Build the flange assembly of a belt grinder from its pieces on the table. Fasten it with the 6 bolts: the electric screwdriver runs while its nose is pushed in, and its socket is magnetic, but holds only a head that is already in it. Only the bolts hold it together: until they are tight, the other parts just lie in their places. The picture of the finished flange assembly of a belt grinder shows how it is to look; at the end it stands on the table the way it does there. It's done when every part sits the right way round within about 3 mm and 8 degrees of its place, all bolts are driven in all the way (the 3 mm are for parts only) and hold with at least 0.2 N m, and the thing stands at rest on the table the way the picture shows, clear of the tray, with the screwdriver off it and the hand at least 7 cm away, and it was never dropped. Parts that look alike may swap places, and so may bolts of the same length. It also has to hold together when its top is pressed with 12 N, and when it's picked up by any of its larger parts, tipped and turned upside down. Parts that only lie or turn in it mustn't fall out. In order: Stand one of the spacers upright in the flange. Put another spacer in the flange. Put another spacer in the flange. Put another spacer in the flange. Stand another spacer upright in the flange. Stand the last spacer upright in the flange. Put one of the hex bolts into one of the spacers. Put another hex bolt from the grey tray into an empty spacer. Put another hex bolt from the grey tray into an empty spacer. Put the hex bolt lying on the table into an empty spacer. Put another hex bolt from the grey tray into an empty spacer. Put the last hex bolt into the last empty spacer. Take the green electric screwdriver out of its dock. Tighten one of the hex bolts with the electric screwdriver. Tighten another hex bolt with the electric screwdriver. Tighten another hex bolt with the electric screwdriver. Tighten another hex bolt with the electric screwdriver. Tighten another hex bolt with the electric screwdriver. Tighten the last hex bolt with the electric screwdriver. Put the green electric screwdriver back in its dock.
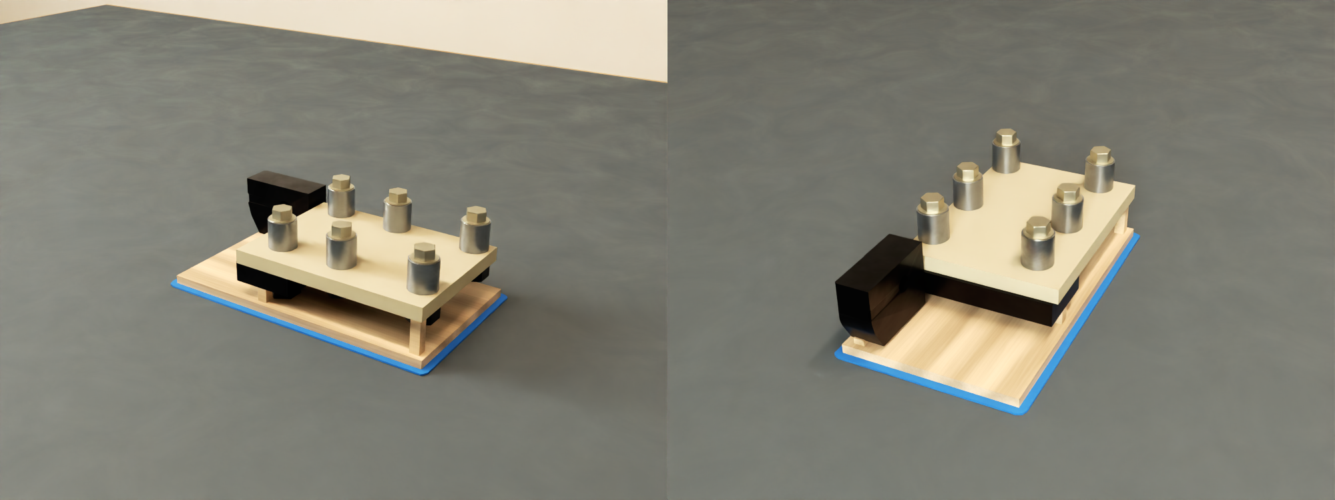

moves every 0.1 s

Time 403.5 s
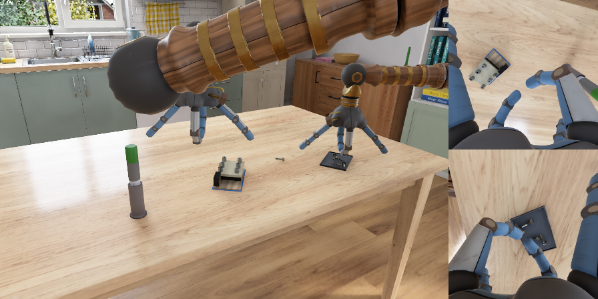C522 R609619528500600500515500599013t500484663i646500658m500516663r354500658e712541512 L482586471500600500492500400022t500521663i646500657m500479663r354500658e473522367

R505499499
R502499499500501499500
R500499499
hold
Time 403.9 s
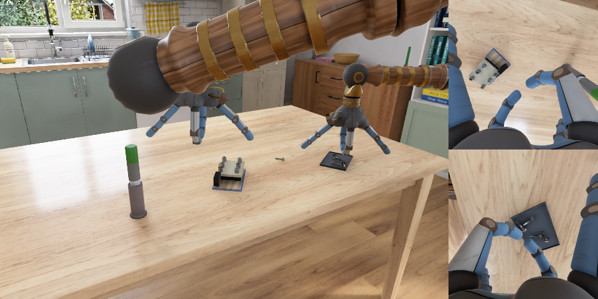C522 R611619529501600500518500598013t500484663i646500658m500516663r354500658e713541511 L482586471500600500492500400022t500521663i646500657m500479663r354500658e473522368

hold
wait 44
R500502499e498499503
R498508499
R497514500
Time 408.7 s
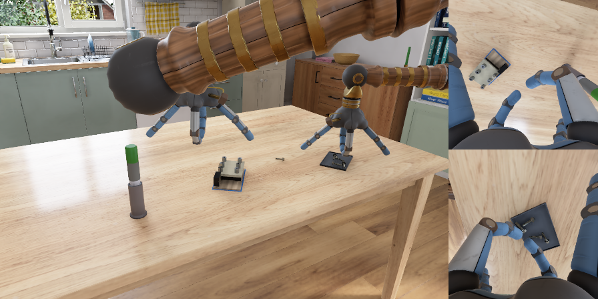C522 R610620529501600500518500598013t500484663i646500658m500516663r354500658e713541512 L482586471500600500492500400022t500521663i646500657m500479663r354500658e473522367

R496519500
R496520499
R497517498
R499513499501500501500
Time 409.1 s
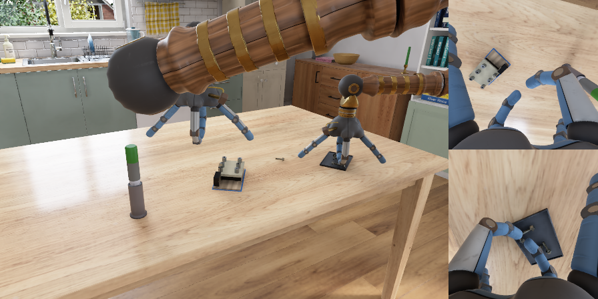C522 R609629529501600499518500598013t500484663i646500658m500516663r354500658e710545510 L482586471500600500492500400022t500521663i646500657m500479663r354500658e473522367

R500511499
R501508498e497501501
R501504498
hold
